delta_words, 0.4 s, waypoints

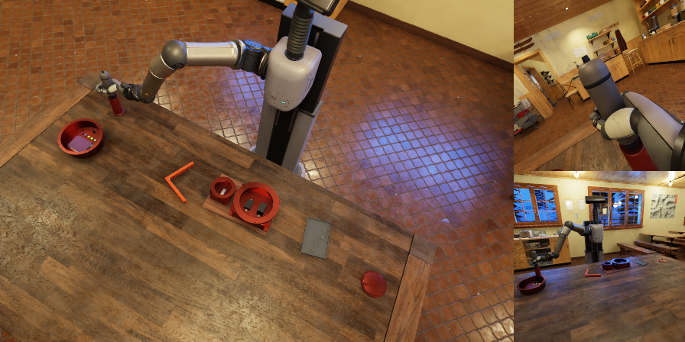R -541 1023 962, -90 22 -36, -38 -2 93, 0, tips 13 44 99, 20 46 103, 3 46 102, -11 47 102. Base. Camera 1168, 9 85 52, 100 -10 0

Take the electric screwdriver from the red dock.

R left 1 up 4 away 1 tipaway 0t503511495i497489495m500498499r500500500 B500500500
